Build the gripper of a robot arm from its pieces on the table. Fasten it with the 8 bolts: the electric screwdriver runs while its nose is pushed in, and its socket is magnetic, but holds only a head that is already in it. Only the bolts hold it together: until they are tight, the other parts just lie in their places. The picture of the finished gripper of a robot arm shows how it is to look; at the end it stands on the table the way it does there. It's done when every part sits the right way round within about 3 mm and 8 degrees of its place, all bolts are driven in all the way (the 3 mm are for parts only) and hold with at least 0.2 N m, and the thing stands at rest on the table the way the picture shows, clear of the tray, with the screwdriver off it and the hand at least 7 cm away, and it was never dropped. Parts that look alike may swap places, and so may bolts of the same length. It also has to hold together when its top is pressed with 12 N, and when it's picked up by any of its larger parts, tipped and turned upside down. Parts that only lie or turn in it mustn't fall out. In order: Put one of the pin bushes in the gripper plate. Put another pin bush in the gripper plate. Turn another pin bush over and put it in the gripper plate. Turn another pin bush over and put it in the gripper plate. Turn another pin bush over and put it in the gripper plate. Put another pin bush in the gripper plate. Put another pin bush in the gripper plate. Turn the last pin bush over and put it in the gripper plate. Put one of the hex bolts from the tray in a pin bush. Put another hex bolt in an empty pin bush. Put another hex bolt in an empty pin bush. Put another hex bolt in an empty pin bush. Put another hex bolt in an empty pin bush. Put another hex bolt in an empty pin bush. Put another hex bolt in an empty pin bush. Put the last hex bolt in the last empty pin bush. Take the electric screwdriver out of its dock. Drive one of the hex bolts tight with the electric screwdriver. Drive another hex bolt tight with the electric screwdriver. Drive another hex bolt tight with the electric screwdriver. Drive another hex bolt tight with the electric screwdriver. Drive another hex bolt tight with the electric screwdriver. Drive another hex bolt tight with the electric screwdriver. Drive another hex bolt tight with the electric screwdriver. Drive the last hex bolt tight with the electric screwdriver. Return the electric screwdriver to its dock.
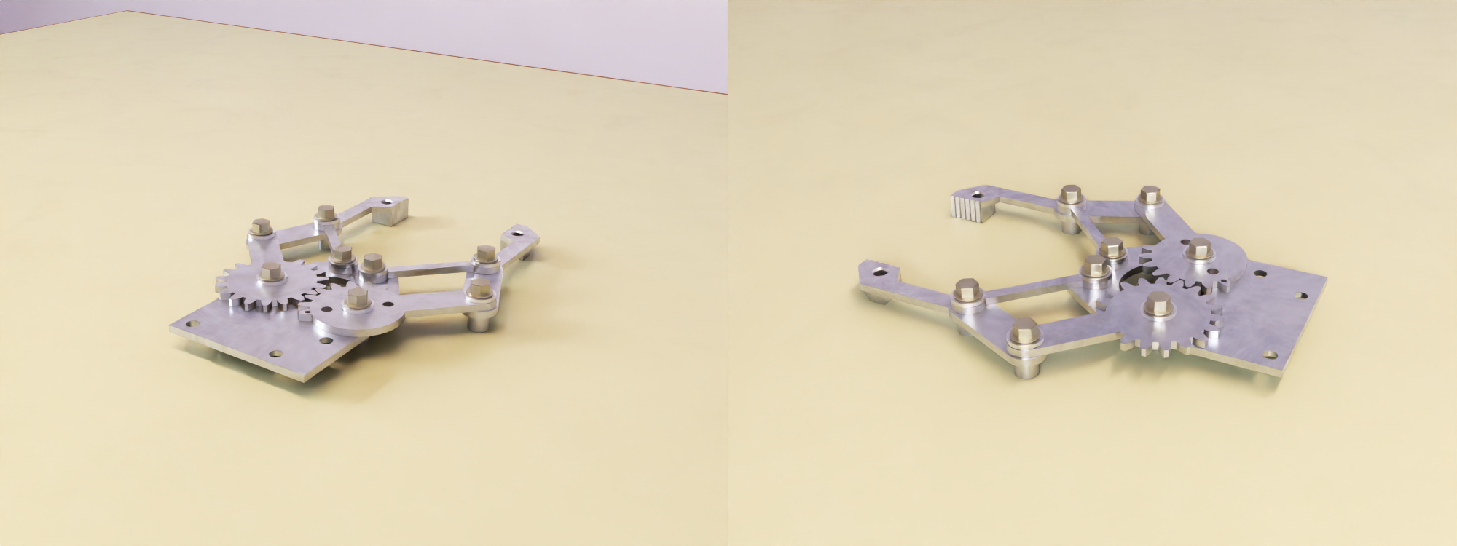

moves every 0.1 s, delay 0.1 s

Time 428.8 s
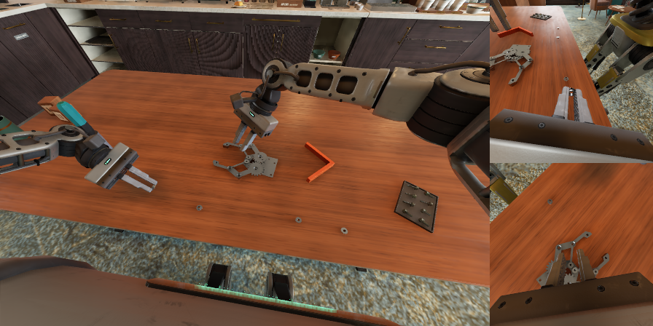C552 R493587334449584484439478576023e575532295 L442596305585545472462516409011e373537261 E508552

R487488482489514522500 L550492514487490480500
R487493483489514522500e526524486 L547492515488490481500
R487496483489514522500 L542493513489491483500
R487500482489513522500 L533494511492493486500
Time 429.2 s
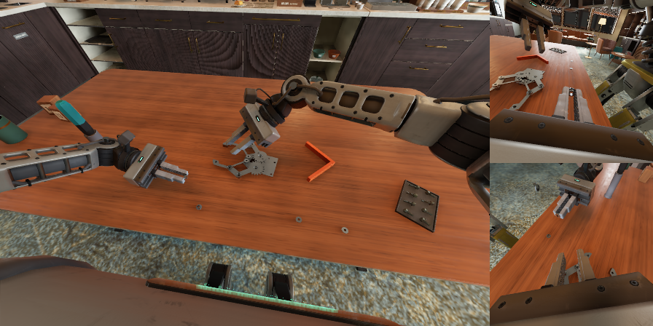C552 R487583326421560486466475591023e587542289 L463592311597515479478506403011e378547269 E508552

R488504483489513522500 L524496509494494490500
R489507484489514522500 L516498505496496494500
R489509485489514522500 L511498502497498496500
R490510486490513521500 L507498502498498497500
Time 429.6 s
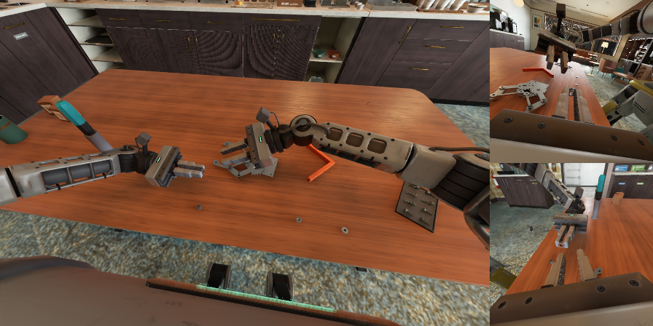C552 R482586319404529497492484598023e592560278 L471591313599502484484501401011e381552271 E508552

R491510487490512520500 L505499502499499498500
R494509489492510516500
R496507492494508512500 L501499501500500499500
R497504495496505508500
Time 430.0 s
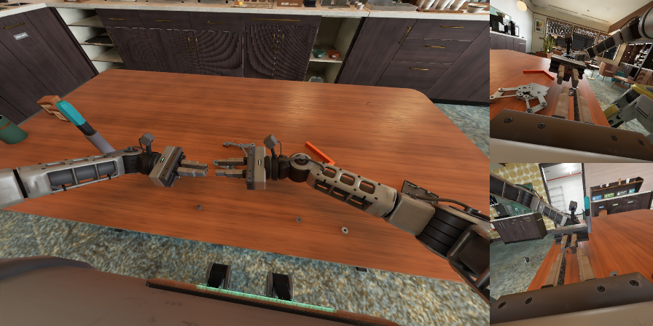C552 R479589314401506511510497599023e590577265 L472590314599500485485500401011e382553272 E508552

R498503496498503505500
R498502497499502503500
R498501498499501503500
hold
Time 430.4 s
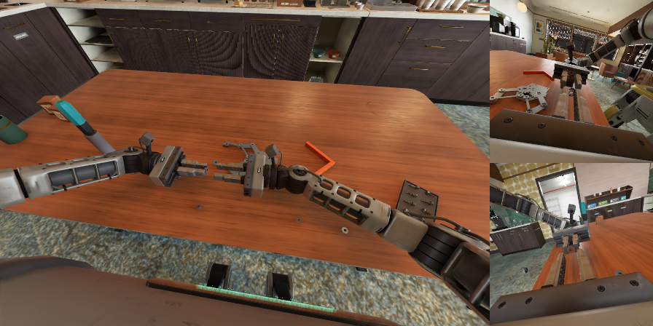C552 R479590313401500514514500599023e589581260 L473590314599500485485500401011e382553272 E508552

hold
R500500500
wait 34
R496500501
R489500502
R486500502
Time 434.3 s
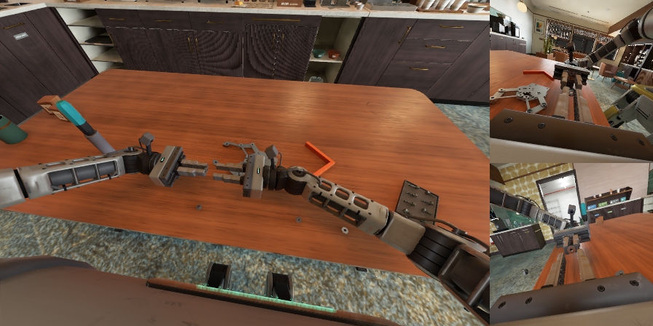C552 R476590314401499514514500599023e587582261 L473590314599500485485500401011e382553272 E508552

R488500501
R492499501
R495499501
R497500500
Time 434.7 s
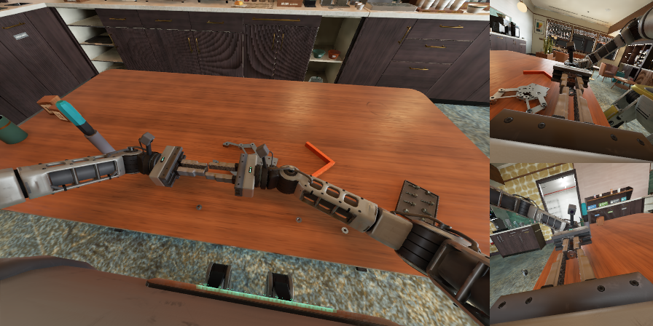C552 R473590314401499514514500599023e584582263 L473590314599500485485500401011e382553272 E508552

hold
L500500499
R499501500499500500477
hold
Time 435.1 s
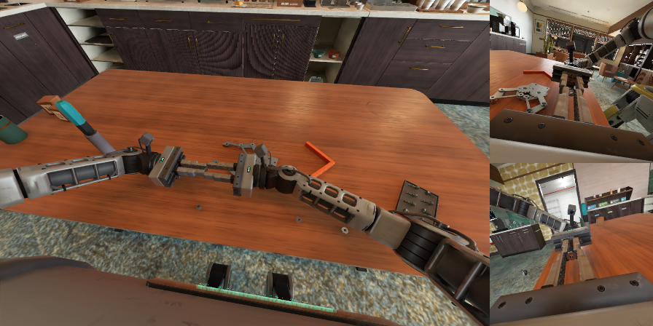C552 R472590314401500514514501599017e584582263 L472590314599500486486500401011e382553272 E508552

hold
hold
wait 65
L501500500500500500515
L501500500500500500511
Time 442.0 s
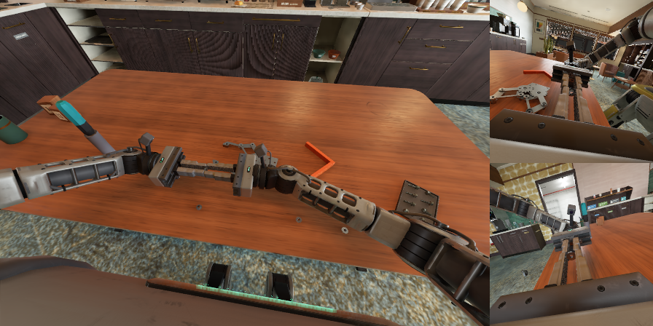C552 R472590314401500514514501599016e584582263 L472590314599500486486500401011e382553272 E508552

R499500500
hold
hold
hold
